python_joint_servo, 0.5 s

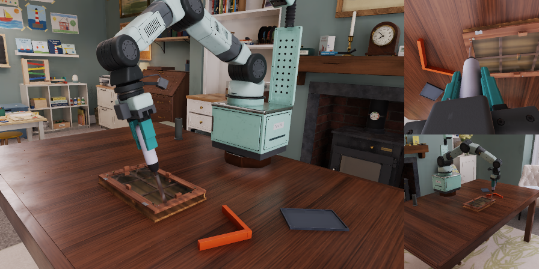R joints 6 57 25 69 -10 67 15, 560 81 195, -21 17 -96, -2 -99 -17, 31. Camera 949 649 395, -70 -67 -25, -70 71 3
arm.servo_j([0.109, 1.000, 0.438, 1.205, -0.178, 1.171, 0.260])
arm.gripper.move(0.031)

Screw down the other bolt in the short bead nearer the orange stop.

arm.servo_j([0.127, 1.114, 0.458, 0.968, -0.135, 1.378, 0.183])
arm.gripper.move(0.000)
